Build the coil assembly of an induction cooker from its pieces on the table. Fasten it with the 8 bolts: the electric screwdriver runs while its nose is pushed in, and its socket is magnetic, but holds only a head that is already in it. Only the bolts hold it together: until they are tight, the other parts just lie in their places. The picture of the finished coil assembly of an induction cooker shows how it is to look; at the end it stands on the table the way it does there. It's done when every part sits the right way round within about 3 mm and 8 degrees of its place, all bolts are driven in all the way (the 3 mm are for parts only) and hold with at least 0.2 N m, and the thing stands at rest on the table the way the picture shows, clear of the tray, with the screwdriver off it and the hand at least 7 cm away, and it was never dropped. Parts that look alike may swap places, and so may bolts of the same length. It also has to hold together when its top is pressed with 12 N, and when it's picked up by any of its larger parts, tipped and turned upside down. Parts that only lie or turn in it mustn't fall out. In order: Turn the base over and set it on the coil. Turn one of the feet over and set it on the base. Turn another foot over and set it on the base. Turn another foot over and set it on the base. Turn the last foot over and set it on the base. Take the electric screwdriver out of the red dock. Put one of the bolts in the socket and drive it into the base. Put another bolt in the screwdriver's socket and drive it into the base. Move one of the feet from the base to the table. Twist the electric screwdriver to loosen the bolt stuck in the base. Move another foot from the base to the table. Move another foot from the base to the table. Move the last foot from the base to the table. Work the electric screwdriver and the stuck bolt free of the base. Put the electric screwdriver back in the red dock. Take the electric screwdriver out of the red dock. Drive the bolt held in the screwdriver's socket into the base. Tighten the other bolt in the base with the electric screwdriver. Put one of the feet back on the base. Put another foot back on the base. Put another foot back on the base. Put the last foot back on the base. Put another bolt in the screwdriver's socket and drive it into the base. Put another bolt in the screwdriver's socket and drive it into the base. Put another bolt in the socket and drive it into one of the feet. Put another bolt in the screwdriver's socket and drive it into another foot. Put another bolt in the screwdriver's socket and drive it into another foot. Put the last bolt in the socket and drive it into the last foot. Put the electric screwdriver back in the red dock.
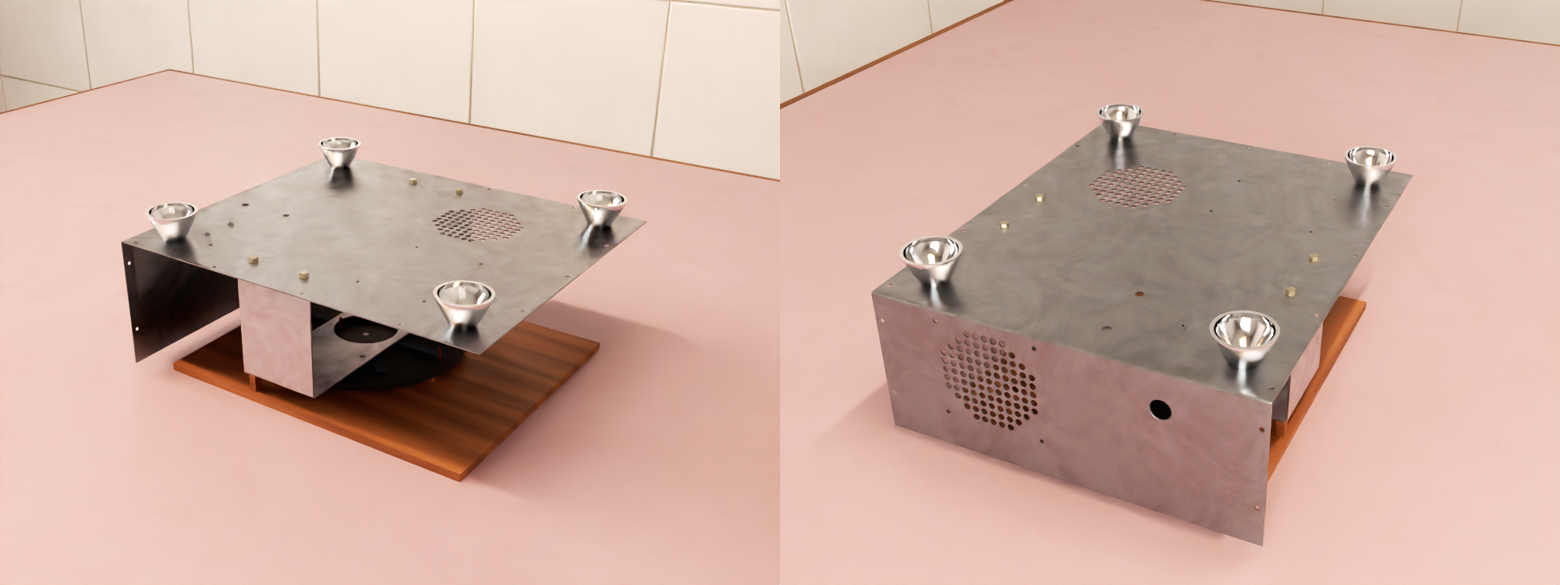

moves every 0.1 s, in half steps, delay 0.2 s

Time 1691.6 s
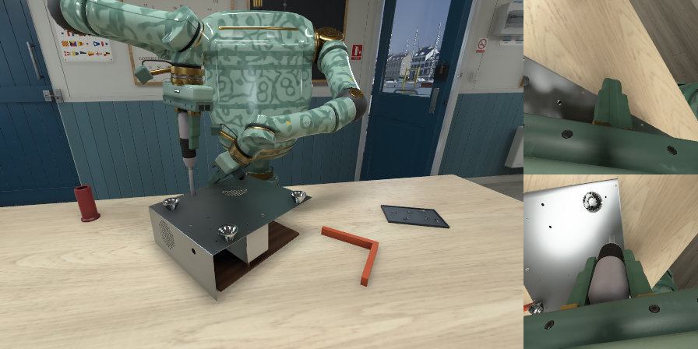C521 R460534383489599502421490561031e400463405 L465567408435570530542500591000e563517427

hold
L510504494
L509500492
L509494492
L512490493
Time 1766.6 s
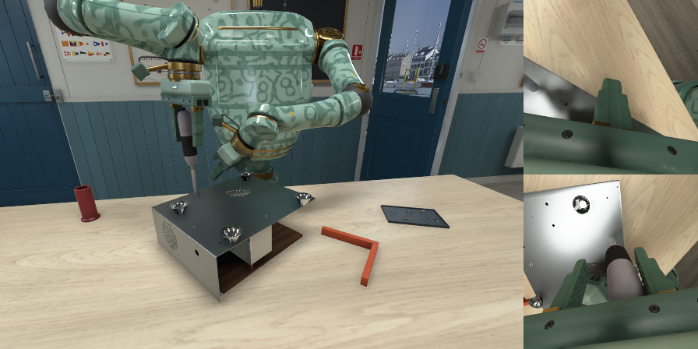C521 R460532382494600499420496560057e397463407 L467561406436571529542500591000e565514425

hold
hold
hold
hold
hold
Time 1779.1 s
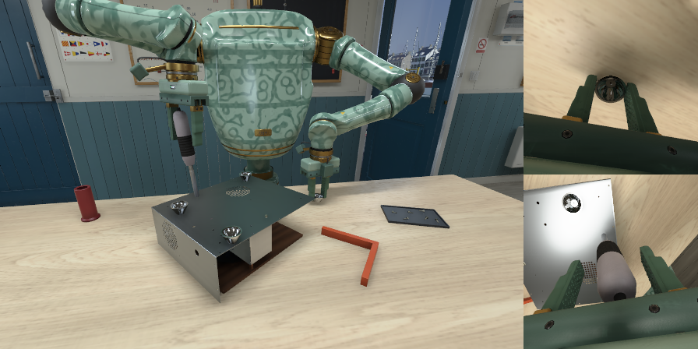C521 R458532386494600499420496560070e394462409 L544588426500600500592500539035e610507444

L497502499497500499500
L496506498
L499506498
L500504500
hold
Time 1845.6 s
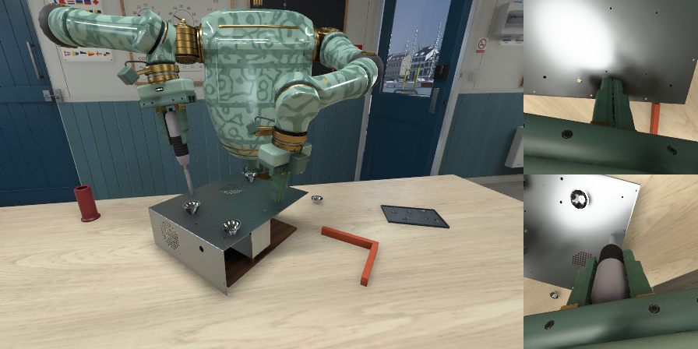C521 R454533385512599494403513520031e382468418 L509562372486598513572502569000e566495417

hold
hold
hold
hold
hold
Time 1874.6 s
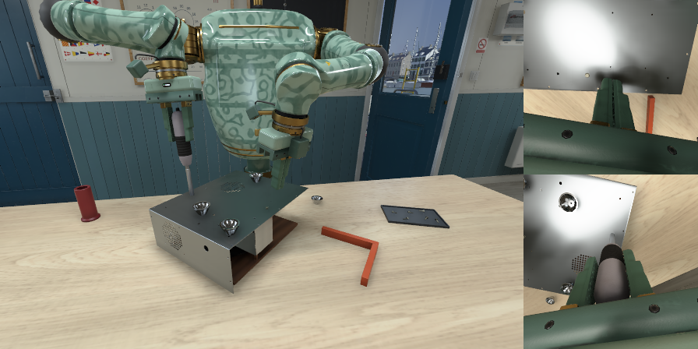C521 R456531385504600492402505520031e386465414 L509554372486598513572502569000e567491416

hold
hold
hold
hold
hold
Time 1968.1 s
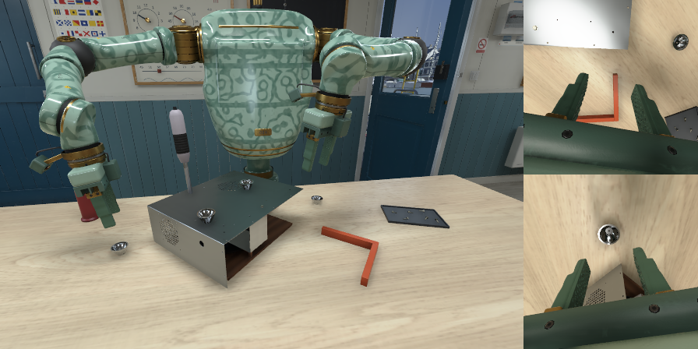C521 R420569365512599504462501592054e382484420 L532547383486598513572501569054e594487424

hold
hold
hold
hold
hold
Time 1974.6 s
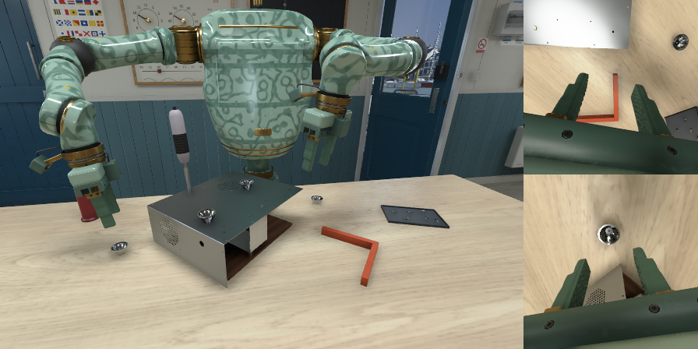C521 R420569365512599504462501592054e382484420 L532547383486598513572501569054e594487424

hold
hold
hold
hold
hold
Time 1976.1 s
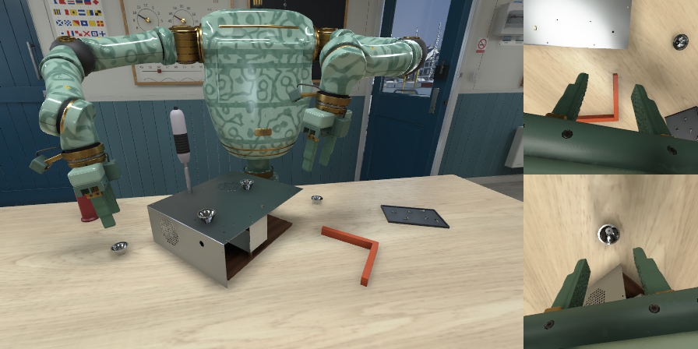C521 R420569365512599504462501592054e382484420 L532547383486598513572501569054e594487424

hold
hold
hold
hold
hold
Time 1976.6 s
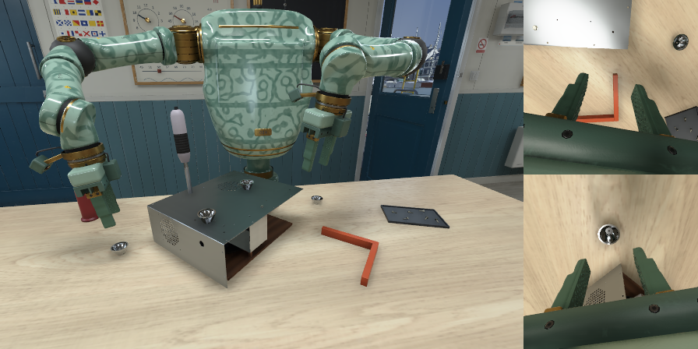C521 R420569365512599504462501592054e382484420 L532547383486598513572501569054e594487424

hold
hold
hold
hold
hold
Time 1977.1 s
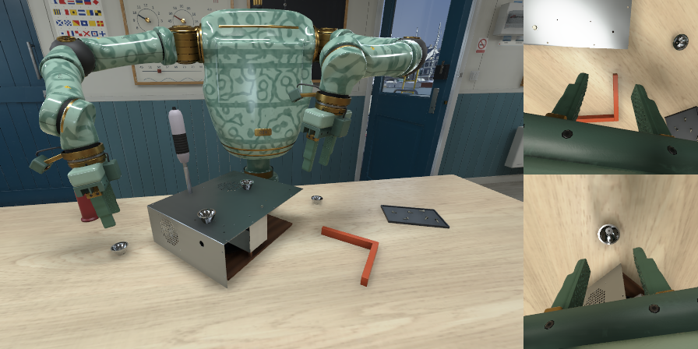C521 R420569365512599504462501592054e382484420 L532547383486598513572501569054e594487424

hold
hold
hold
hold
hold
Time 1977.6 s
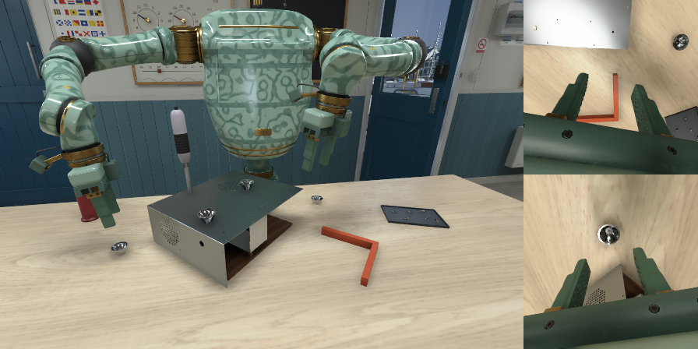C521 R420569365512599504462501592054e382484420 L532547383486598513572501569054e594487424

hold
hold
hold
hold
hold
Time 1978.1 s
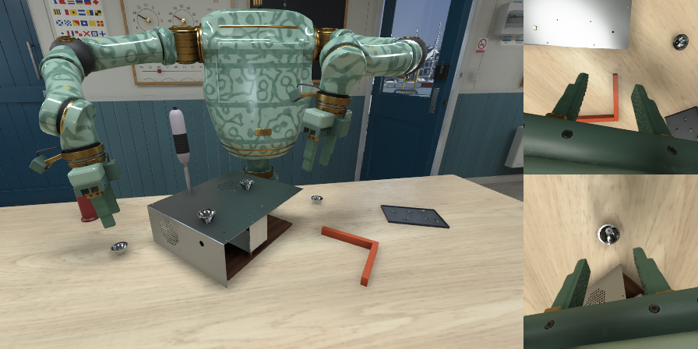C521 R420569365512599504462501592054e382484420 L532547383486598513572501569054e594487424

hold
hold
hold
hold
hold
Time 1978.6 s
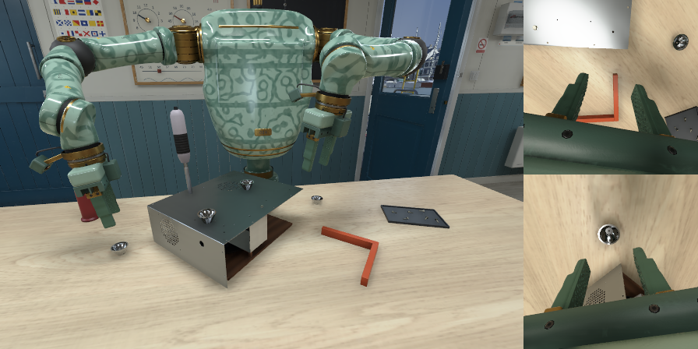C521 R420569365512599504462501592054e382484420 L532547383486598513572501569054e594487424

hold
hold
hold
hold
hold
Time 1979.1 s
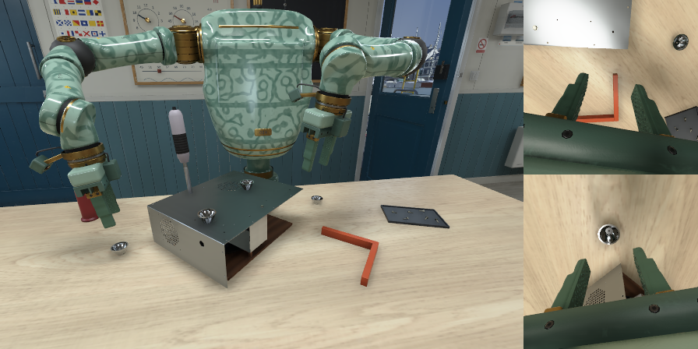C521 R420569365512599504462501592054e382484420 L532547383486598513572501569054e594487424

hold
hold
hold
hold
hold
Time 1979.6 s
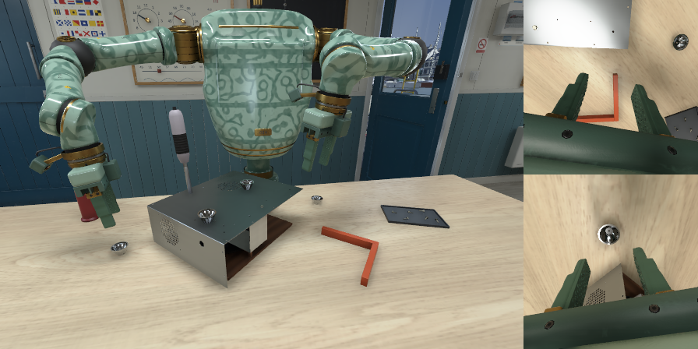C521 R420569365512599504462501592054e382484420 L532547383486598513572501569054e594487424

hold
hold
hold
hold
hold
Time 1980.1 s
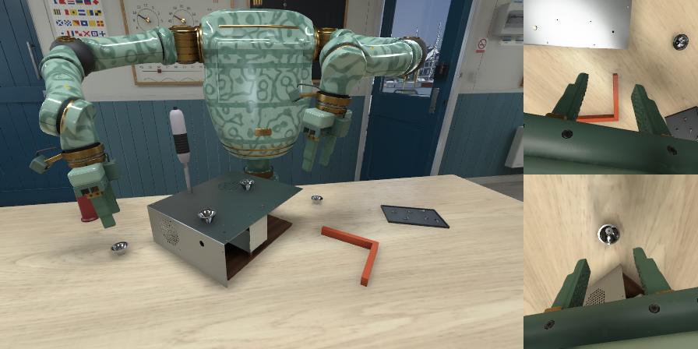C521 R420569365512599504462501592054e382484420 L532547383486598513572501569054e594487424

hold
hold
hold
hold
hold
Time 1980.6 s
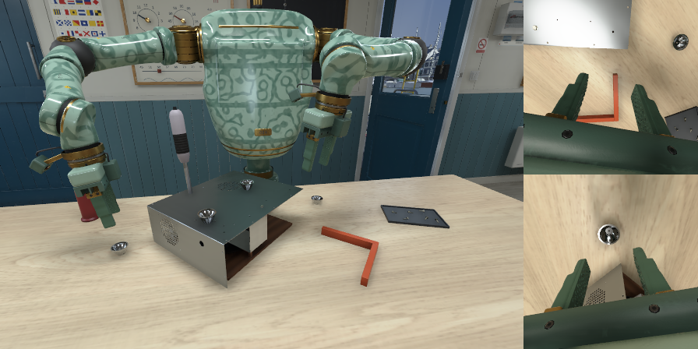C521 R420569365512599504462501592054e382484420 L532547383486598513572501569054e594487424

hold
hold
hold
hold
hold
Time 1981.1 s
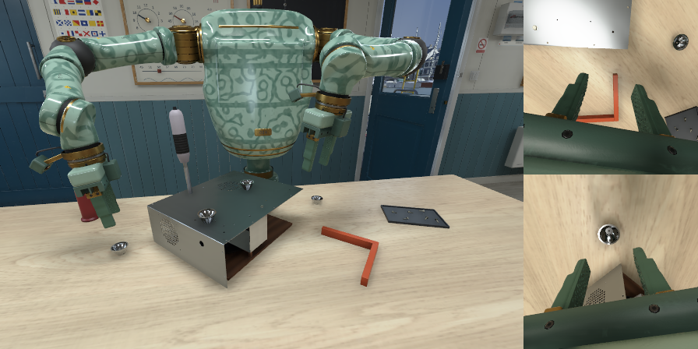C521 R420569365512599504462501592054e382484420 L532547383486598513572501569054e594487424

hold
hold
hold
hold
hold
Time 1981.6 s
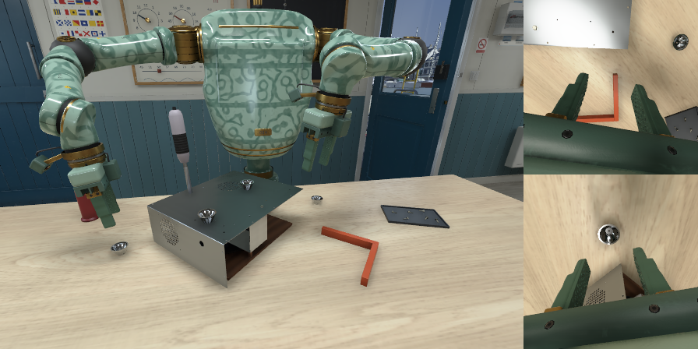C521 R420569365512599504462501592054e382484420 L532547383486598513572501569054e594487424

hold
hold
hold
hold
hold
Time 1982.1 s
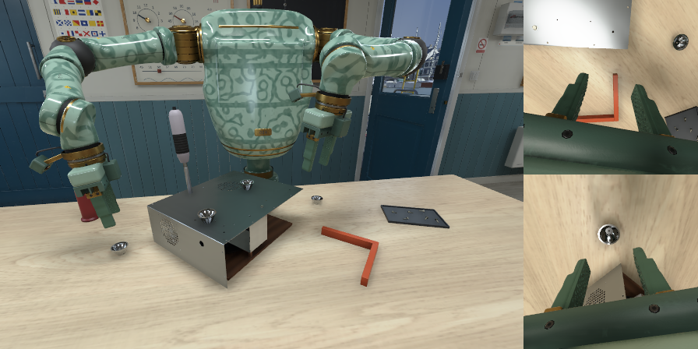C521 R420569365512599504462501592054e382484420 L532547383486598513572501569054e594487424

hold
hold
hold
hold
hold
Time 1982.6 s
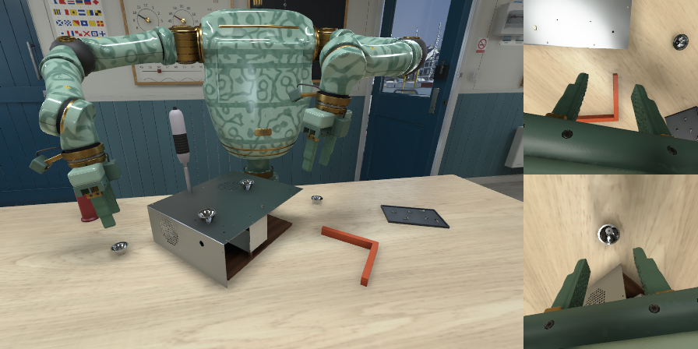C521 R420569365512599504462501592054e382484420 L532547383486598513572501569054e594487424

hold
hold
hold
hold
hold
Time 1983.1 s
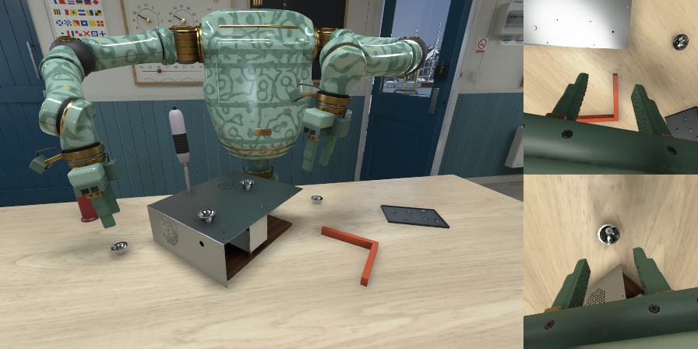C521 R420569365512599504462501592054e382484420 L532547383486598513572501569054e594487424

hold
hold
hold
hold
hold
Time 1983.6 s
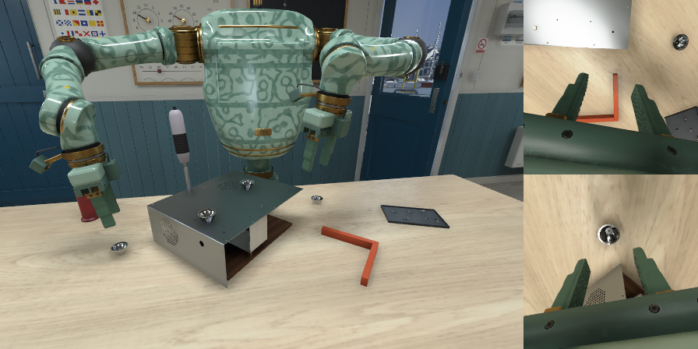C521 R420569365512599504462501592054e382484420 L532547383486598513572501569054e594487424

hold
hold
hold
hold
hold
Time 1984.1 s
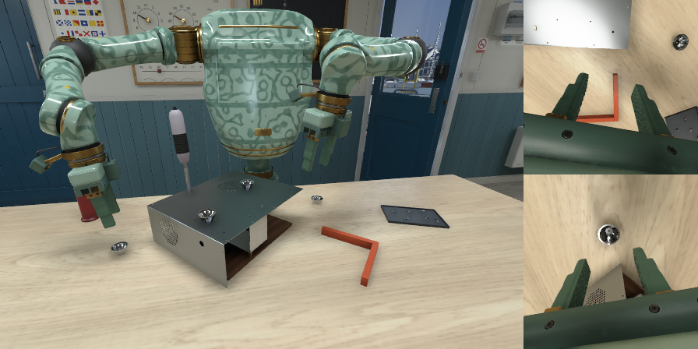C521 R420569365512599504462501592054e382484420 L532547383486598513572501569054e594487424

hold
hold
hold
hold
hold
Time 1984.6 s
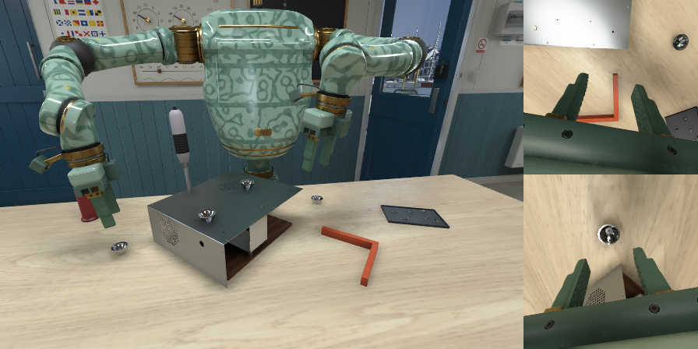C521 R420569365512599504462501592054e382484420 L532547383486598513572501569054e594487424

hold
hold
hold
hold
hold
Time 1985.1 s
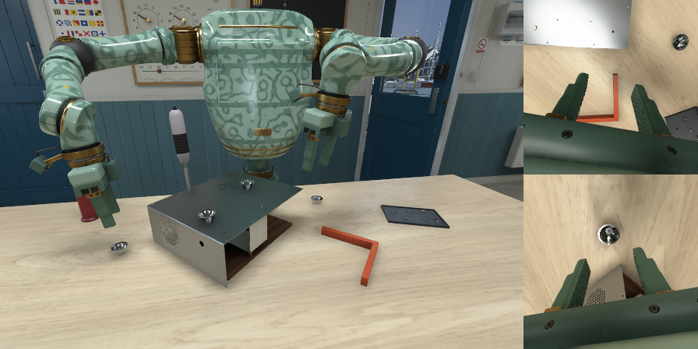C521 R420569365512599504462501592054e382484420 L532547383486598513572501569054e594487424

hold
hold
hold
hold
hold
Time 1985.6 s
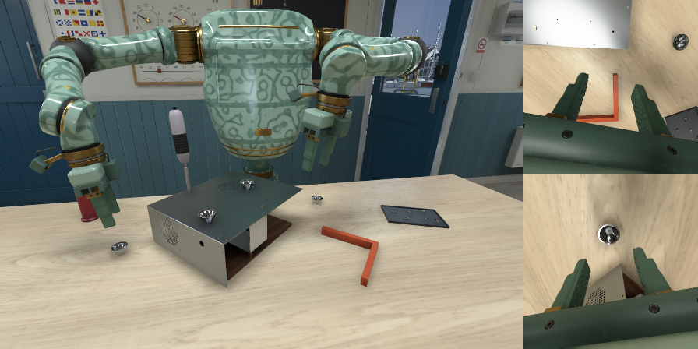C521 R420569365512599504462501592054e382484420 L532547383486598513572501569054e594487424

hold
hold
hold
hold
hold
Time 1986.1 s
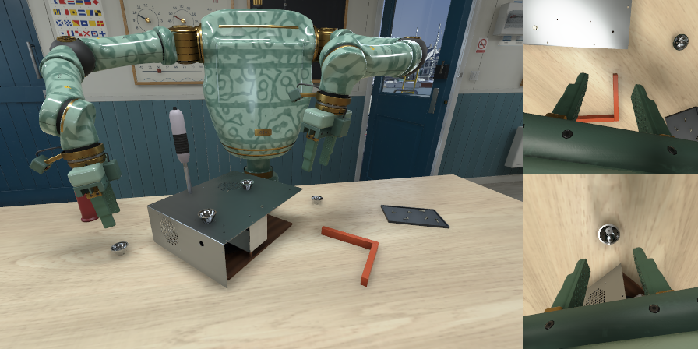C521 R420569365512599504462501592054e382484420 L532547383486598513572501569054e594487424

hold
hold
R503496501
R512494500499498503500
R530490496
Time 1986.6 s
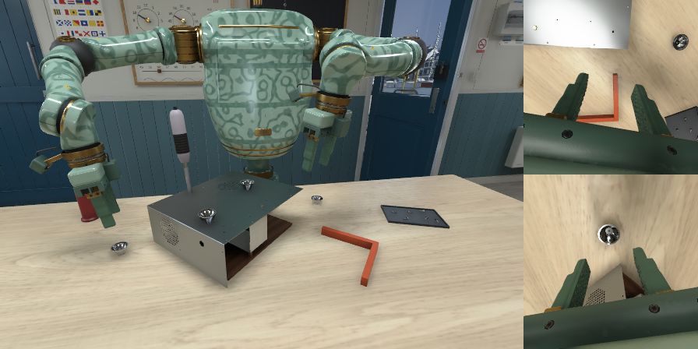C521 R420569365512599504462501592054e382484420 L532547383486598513572501569054e594487424

R552484490499498503500
R571478483498498504500
R586472484499498505500
R590470486499496505500
R588470487498496504500
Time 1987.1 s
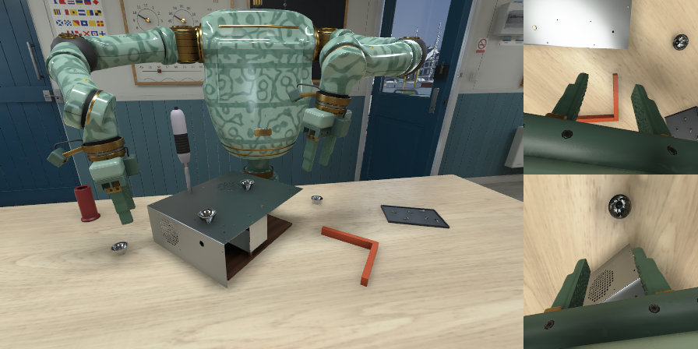C521 R436564362508600503460500592054e389483413 L532547383486598513572501569054e594487424

R586472488498496504500
R584470485499496505500
R585470486499498505500
R587470485498498504500
R576480487498496504500
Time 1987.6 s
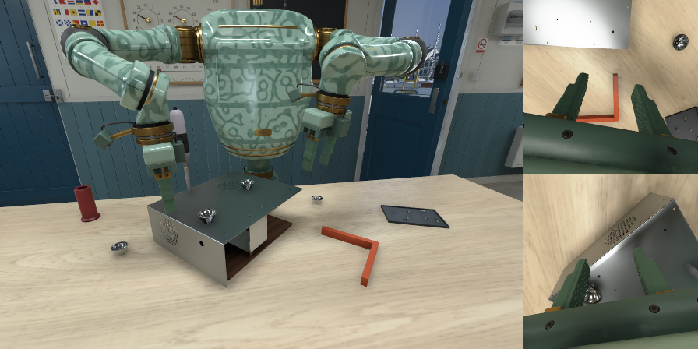C521 R462556358502600502457499590054e406481402 L532547383486598513572501569054e594486424

R559494490498498504500
R538510494
R518522499
R503520501500498500500
hold
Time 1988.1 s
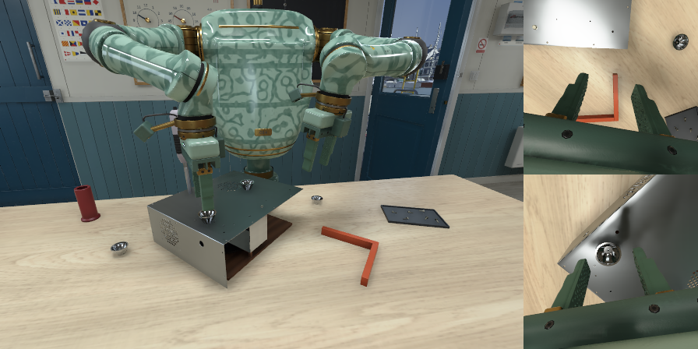C521 R474557355500600501456499590054e419481398 L532547383486598513572501569054e594487424

hold
hold
hold
hold
hold
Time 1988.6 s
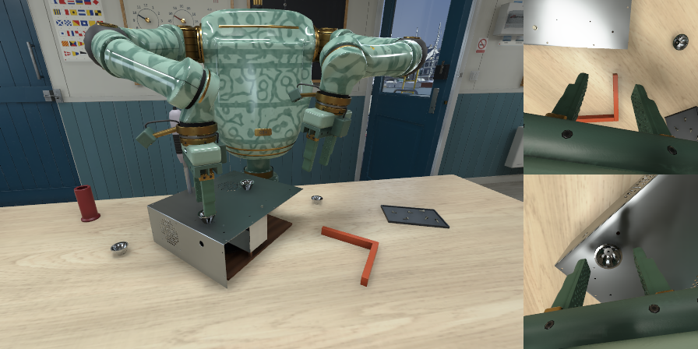C521 R474558355500600501455499589054e419482398 L532547383486598513572501569054e594487424

hold
hold
R500500500
hold
hold
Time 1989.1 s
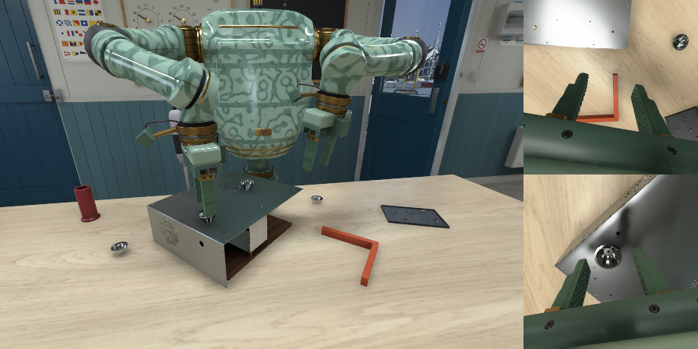C521 R474558355500600501455499589054e419482398 L532547383486598513572501569054e594487424

R501502502
R500512500
R502520499
R503522498497502499500
R503518498
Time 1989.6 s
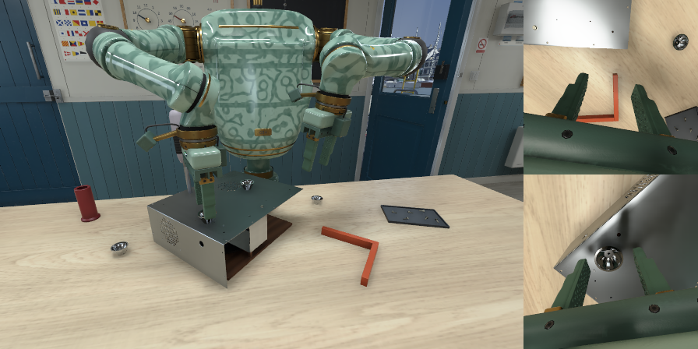C521 R474560355500600501455499589054e420484398 L532547383486598513572501569054e594487424

hold
R500500500500500500477
hold
hold
hold
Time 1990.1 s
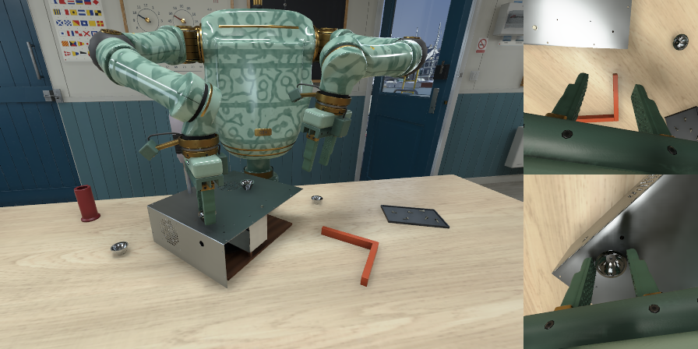C521 R474563355500600500456500590035e420485398 L532547383486598513572501569054e594487424

hold
R501498502500500500495
hold
hold
hold
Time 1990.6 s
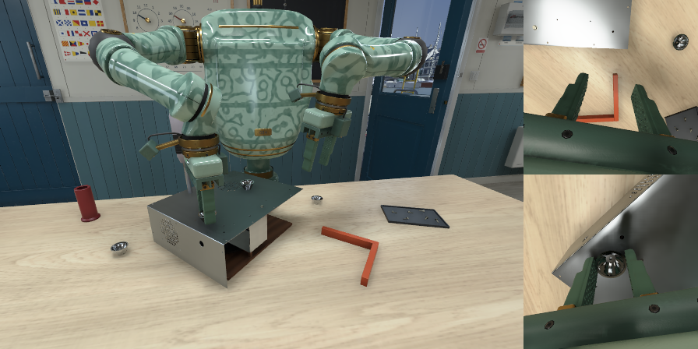C521 R474563355500600500456500590035e421485398 L532547383486598513572501569054e594487424

hold
R498500501
hold
R498488501
R497476502
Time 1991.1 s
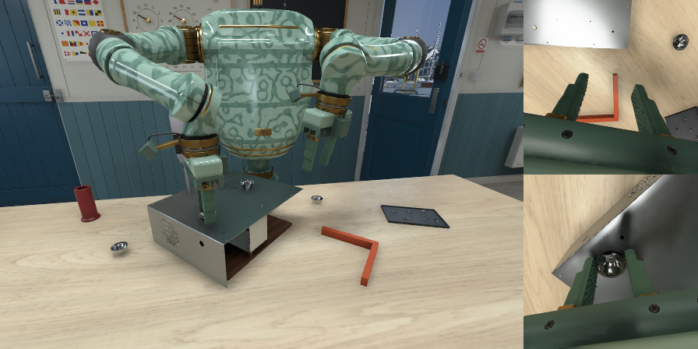C521 R474563355500600500456500590035e420485398 L532547383486598513572501569054e594487424

R480468502
R458468500
R432486499
R412512501
R407528500
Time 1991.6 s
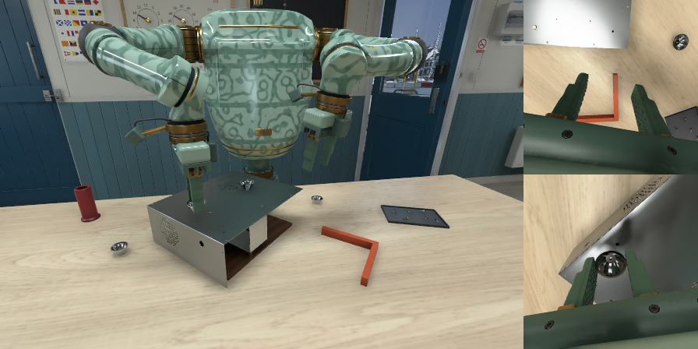C521 R463557355500600500456500590035e412481400 L532547383486598513572501569054e594487424

R408534499
R416544499
R422558498
R437572500
R454578502500500500500
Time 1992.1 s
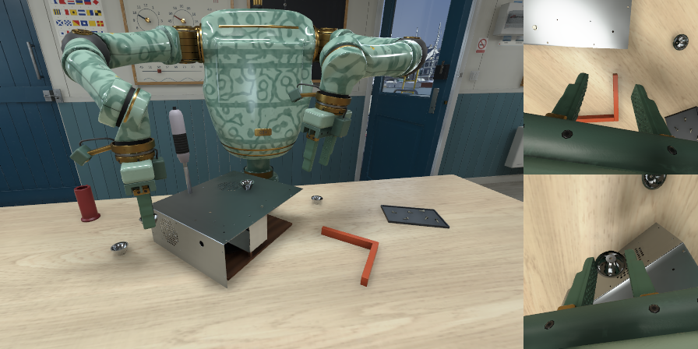C521 R439571354501600501456500590035e400485406 L532547383486598513572501569054e594487424

R471568501
R482552501
R491538501
R496528500
R498516501
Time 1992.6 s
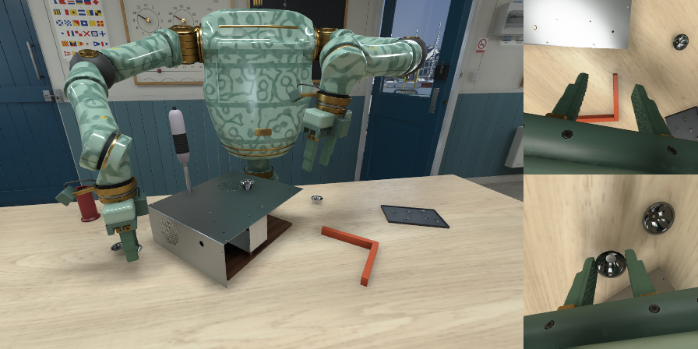C521 R433586354501600501456499590035e401494408 L532547383486598513572501569054e594487424

hold
hold
hold
hold
hold
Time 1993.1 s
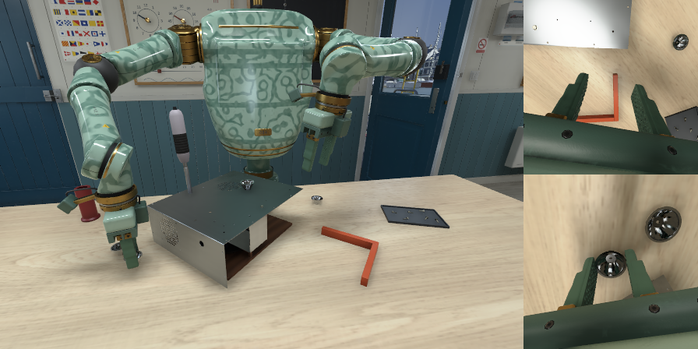C521 R433588354501600500456500590035e402496408 L532547383486598513572501569054e594487424

hold
hold
R500500500
hold
hold
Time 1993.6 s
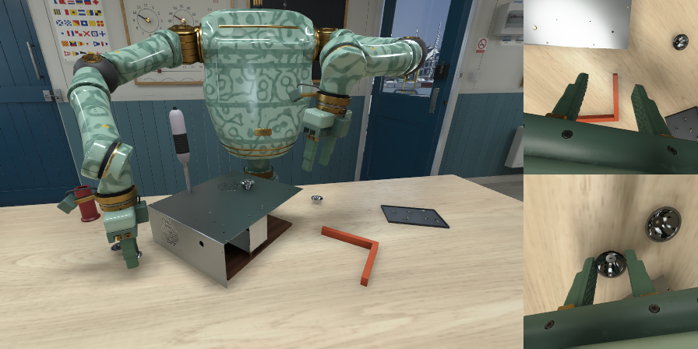C521 R433588354501600501456500590035e402496408 L532547383486598513572501569054e594487424

hold
hold
hold
hold
hold
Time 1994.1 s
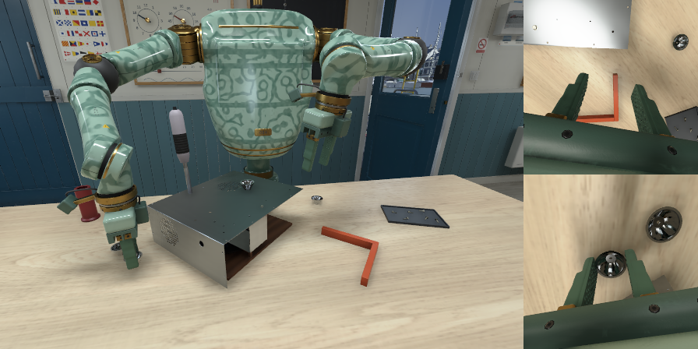C521 R433588354501600501456500590035e402496408 L532547383486598513572501569054e594487424

hold
hold
R498502501
R498506501
R498506501
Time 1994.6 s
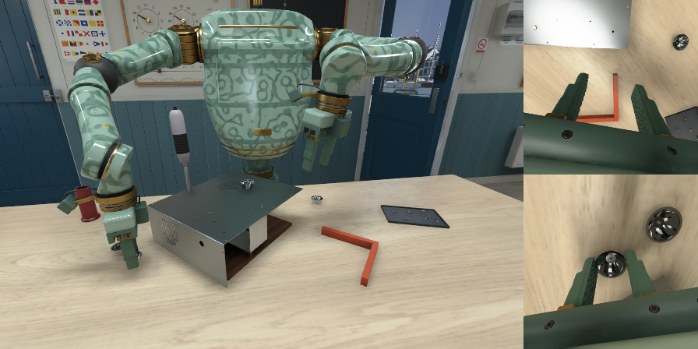C521 R433589354501600501456500590035e402496408 L532547383486598513572501569054e594487424

hold
R500500500
R500500500
hold
hold
